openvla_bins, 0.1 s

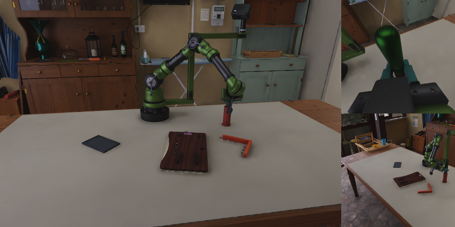R 300 -74 1189, 10 17 98, 99 4 -10, 32. Camera 507, 0 -93 -36

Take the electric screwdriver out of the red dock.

128 117 123 128 128 128 61
